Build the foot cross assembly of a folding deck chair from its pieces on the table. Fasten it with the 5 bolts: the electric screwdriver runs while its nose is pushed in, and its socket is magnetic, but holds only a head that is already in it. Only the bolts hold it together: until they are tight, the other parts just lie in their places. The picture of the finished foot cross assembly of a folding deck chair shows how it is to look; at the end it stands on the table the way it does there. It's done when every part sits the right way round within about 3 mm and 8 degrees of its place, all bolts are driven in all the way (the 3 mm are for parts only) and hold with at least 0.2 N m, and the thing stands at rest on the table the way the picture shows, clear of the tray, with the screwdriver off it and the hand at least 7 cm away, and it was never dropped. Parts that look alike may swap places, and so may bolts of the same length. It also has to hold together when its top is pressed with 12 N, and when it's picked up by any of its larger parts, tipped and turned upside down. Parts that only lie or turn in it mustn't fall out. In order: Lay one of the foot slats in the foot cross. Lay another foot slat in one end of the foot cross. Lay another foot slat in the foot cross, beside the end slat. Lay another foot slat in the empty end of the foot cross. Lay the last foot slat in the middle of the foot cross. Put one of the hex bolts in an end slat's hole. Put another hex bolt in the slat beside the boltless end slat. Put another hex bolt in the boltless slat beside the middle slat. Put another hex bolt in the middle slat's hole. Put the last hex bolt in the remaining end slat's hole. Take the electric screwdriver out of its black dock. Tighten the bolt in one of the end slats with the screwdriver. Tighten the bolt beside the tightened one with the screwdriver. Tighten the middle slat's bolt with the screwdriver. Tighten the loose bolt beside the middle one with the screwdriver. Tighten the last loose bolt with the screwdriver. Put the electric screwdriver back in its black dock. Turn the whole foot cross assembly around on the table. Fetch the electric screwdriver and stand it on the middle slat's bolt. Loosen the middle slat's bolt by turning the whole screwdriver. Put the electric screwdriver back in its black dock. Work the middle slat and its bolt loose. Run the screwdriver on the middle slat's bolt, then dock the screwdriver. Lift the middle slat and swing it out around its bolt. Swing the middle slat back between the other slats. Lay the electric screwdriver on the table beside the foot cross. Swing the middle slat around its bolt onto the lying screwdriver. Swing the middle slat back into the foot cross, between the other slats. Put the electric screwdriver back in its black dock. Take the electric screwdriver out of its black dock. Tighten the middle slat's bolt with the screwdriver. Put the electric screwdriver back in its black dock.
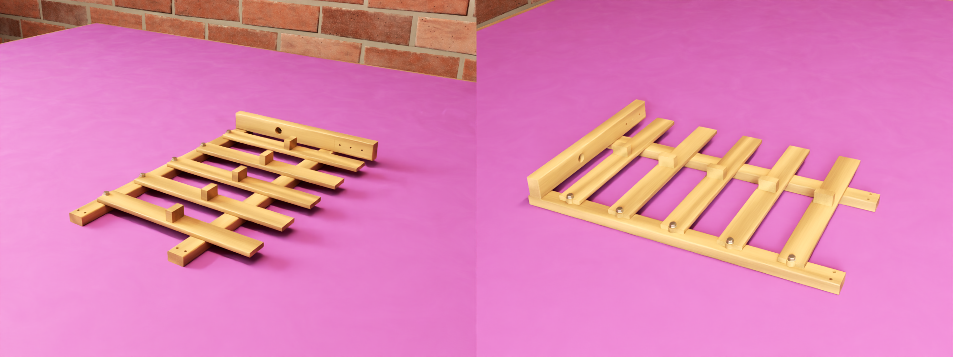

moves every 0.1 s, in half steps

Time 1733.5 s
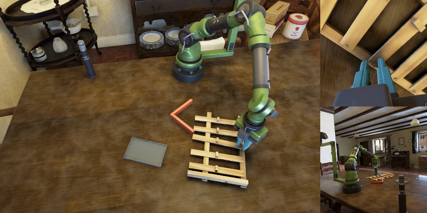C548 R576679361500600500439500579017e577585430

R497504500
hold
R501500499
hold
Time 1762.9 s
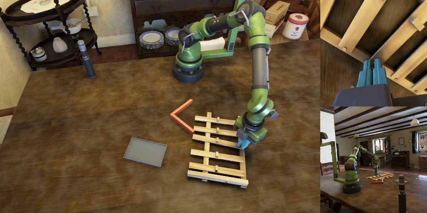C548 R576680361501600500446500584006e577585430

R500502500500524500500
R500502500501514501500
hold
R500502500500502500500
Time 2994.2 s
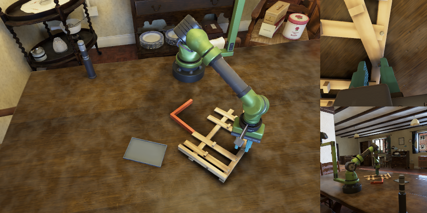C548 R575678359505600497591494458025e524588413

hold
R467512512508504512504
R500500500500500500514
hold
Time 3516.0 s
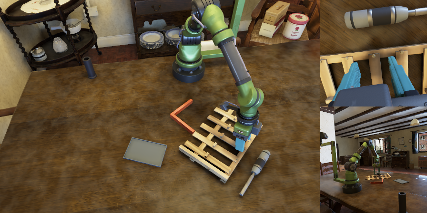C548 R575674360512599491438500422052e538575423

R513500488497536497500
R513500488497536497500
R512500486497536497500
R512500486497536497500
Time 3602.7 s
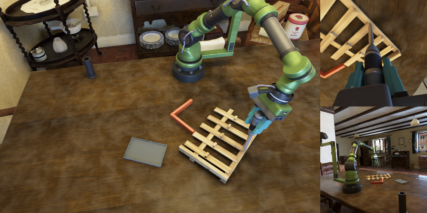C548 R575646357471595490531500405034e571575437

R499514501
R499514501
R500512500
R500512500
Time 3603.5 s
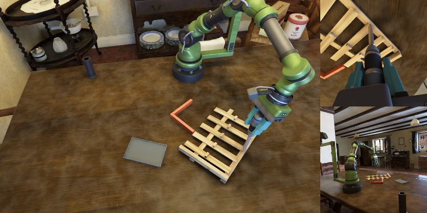C548 R575647357471595491531500405034e571575436

hold
R499508501
R500506500
R500504500
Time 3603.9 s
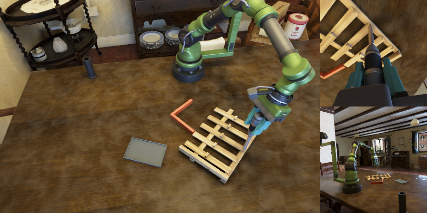C548 R575646357471595491531500405034e571575436

R500502500
R499502501
hold
hold
R500504500
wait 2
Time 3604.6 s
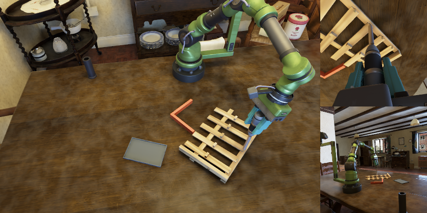C548 R575646357471595490531500405034e571575436

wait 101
R500506500
R500510500
R500512500
R500512500
R499512501
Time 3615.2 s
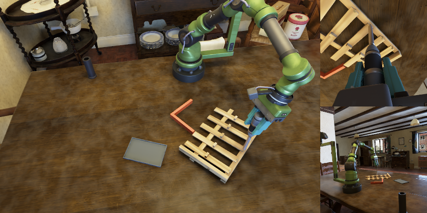C548 R575647357470595491531500405034e571575436

R499512501
hold
hold
hold
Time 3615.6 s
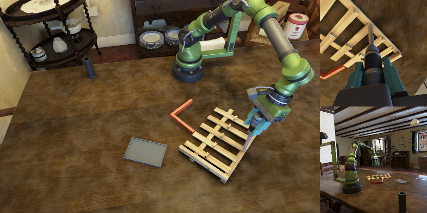C548 R575647357471595490531500405034e571575436

hold
R500512500
hold
hold
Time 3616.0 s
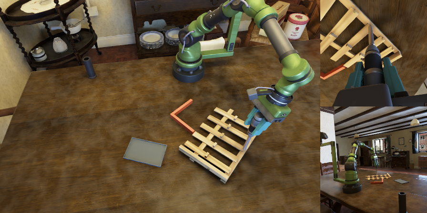C548 R575647357471595491531500405034e571575436

hold
hold
hold
hold
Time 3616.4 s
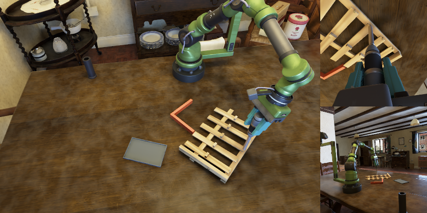C548 R575647357471595491531500405034e571575436

hold
hold
R500512500
hold
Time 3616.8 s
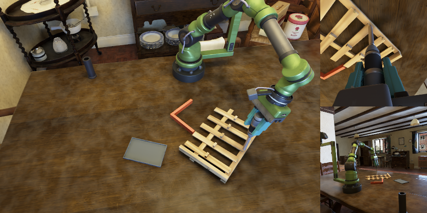C548 R575648357470595491531500405034e572575436

hold
hold
hold
R500510500
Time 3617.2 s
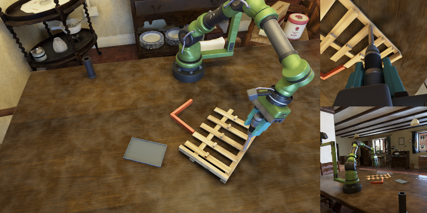C548 R575648357470595490531500405034e572576436

hold
R500510500
hold
hold
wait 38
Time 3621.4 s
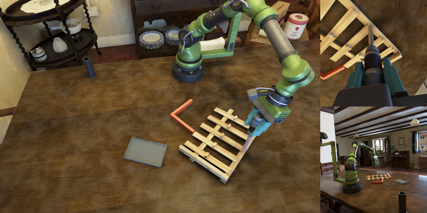C548 R575648357470595491531500405034e572576436

hold
hold
hold
hold
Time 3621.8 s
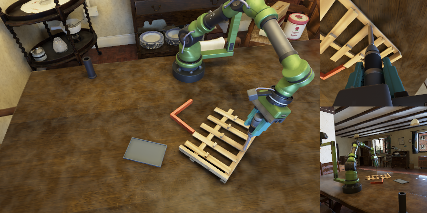C548 R575648357470595491531500405034e572576436

hold
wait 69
R501508504499500501500
R505504512496500504500
R512502519488500511500
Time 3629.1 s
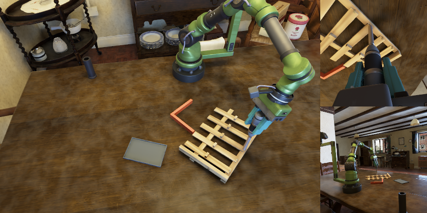C548 R576647358468594487531497405034e572575438

R519502529481500518500e532490549
R523502533478500520500
R524506535478502520500
R526510533477502522500e528502542
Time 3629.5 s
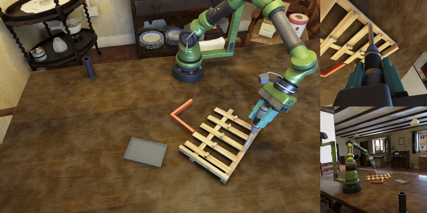C548 R581647365453583470532484407034e580573449

R527512532477500522500
R522510523482500516500e519506523
R514506512490500510500
R504500504494500503500e497498500
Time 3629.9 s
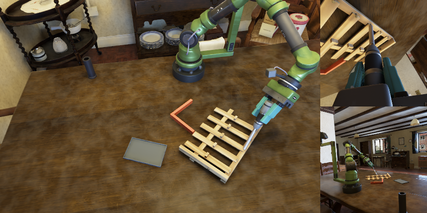C548 R585649369444573460535477409034e585575455

R501492501
R500486500503500497500e483488494
R500482500506500495500
R499482499512500489500e470484482
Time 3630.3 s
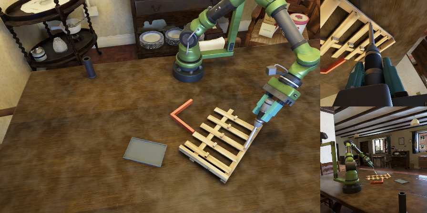C548 R585646370447576462534478408034e581572454

R499484499520500484500
R497486497525500480500
R496490496528500477500
R496494496528500477500
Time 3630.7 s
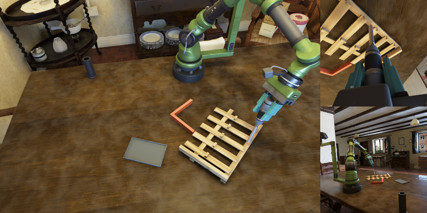C548 R584644369460589479531492405034e574570448

R499498496523500478500
R499500496519500482500
R497502497512500489500
R499502499504500496500
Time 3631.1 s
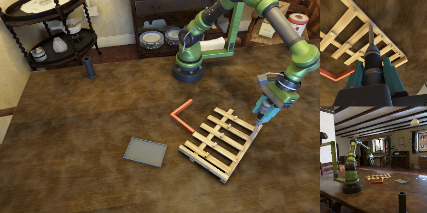C548 R584644368470595490531500405034e570570443

hold
hold
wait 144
R500500500
R500504503
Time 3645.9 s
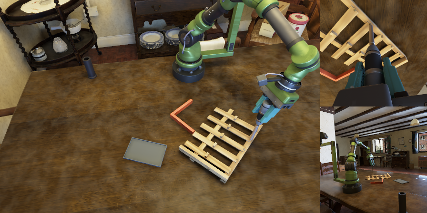C548 R584645368470595490531500405034e570570442

R500506503
R501506501
R500508500
R499508501
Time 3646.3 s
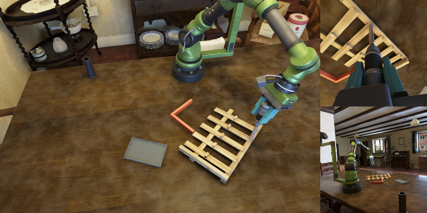C548 R584647368470595490531500405034e570570442

R500506500
R500508500
R500510500
R499512501
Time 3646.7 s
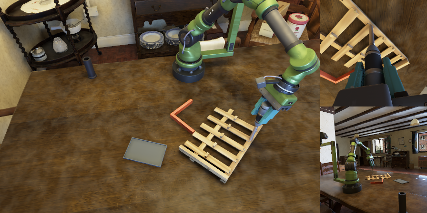C548 R584647368470595490531500405034e570570442

R499512501
R500512503500502500500
hold
hold
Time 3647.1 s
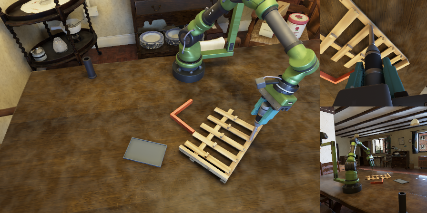C548 R584648369470595490531500405034e570570442

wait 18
R499508499504500499500
R496506493507500496500
R489506485513500491500
R481504477520500484500
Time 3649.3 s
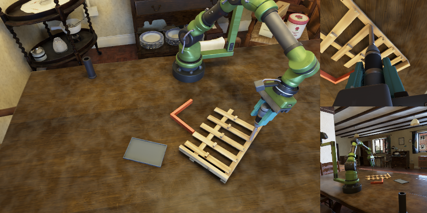C548 R582647367474596496531504405034e569572439

R476506471525500480500
R476512468525500480500
R476516468525500480500
R476518468523500478500
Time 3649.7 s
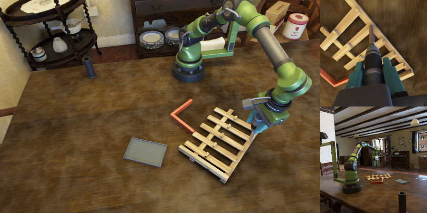C548 R577649360490598516533519407034e563580425

R480516475519500482500
R486512485510500488500
R495504494503500494500
R499496499
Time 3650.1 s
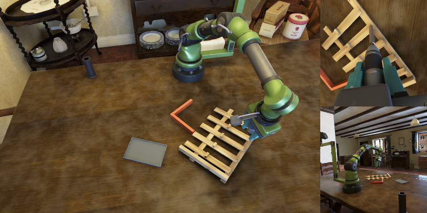C548 R574651357500596527535525410034e558587417

R499488499497500503500
R496482496496500504500
R491478487490500510500
R484478480480500516500
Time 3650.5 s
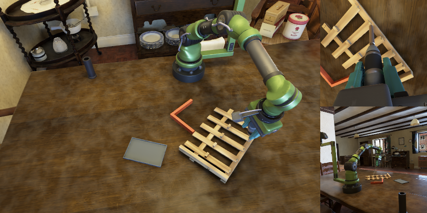C548 R573648355496597522534522409034e559585419

R480482475475500520500
R477486475472500523500
R478490477472500523500
R482494478474500522500
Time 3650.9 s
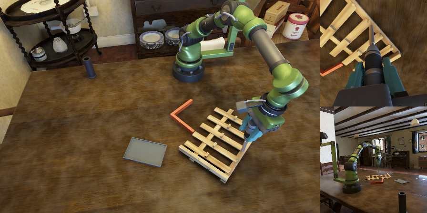C548 R568645350479598502531508405034e562580424

R486498483480500516500
R491498487488500511500
R495498494494500505500
R497500497
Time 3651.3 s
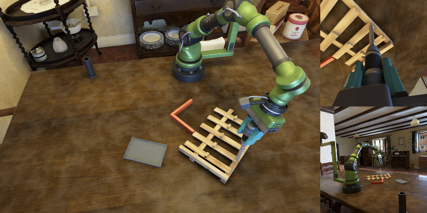C548 R566645347470595491531501405034e564579427

hold
hold
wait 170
R501500501
R501504501
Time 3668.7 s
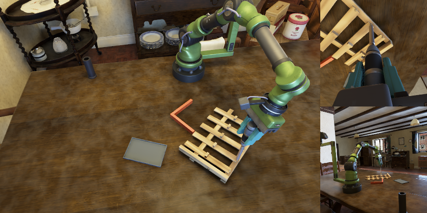C548 R566645347470595491531501405034e564579427

R501506501
R500508500
R500508500
R500508500
